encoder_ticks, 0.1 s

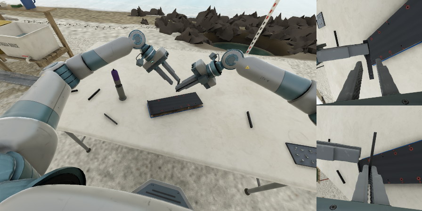R joints 77 32 -77 99 -78 58 59, 614 31 890, -2 70 -71, 1 -71 -71, 5. L joints 73 39 -66 95 105 -68 50, 647 64 910, 1 -71 -71, -1 71 -71, 31. Torso joints 597. Base. Head 14 50. Camera 131 19 1317, 62 16 -77, 24 -97 0
2928,2414,1175,3175,1156,2706,2722,5,2882,2488,1293,3125,3247,1277,2621,31,597,0,0,2048,2208,2617

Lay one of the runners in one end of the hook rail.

2927,2414,1175,3175,1157,2706,2722,0,2879,2484,1291,3124,3242,1281,2622,31,597,0,0,2048,2206,2618
